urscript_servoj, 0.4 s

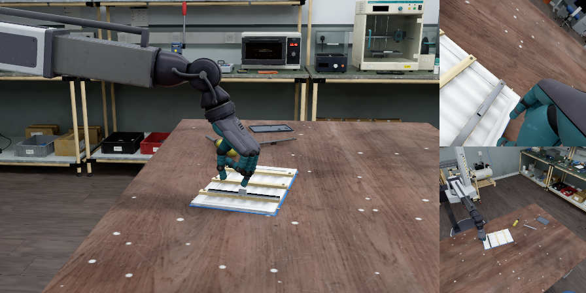R joints -1 82 181 -6 -60 16, 765 14 830, -24 6 -97, 95 -22 -24, 15, tips 15 24 122, 15 71 123, 6 36 87, -8 31 78, -18 32 70. Torso joints 645. Base. Camera 816 -974 1165, -8 96 -26, 100 8 0
servoj([-0.0171, 1.4282, 0.181, -0.1053, -1.0419, 0.2793])
rq_move(213)
set_thumb([0.015, 0.024, 0.122])
set_index([0.015, 0.071, 0.123])
set_middle([0.006, 0.036, 0.087])
set_ring([-0.008, 0.031, 0.078])
set_little([-0.018, 0.032, 0.070])
set_torso([0.645])
set_base([0.000, 0.000, 0.0000])

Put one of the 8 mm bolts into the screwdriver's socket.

servoj([-0.0154, 1.4489, 0.179, -0.1033, -1.0622, 0.2750])
rq_move(214)
set_base([0.000, 0.000, 0.0002])
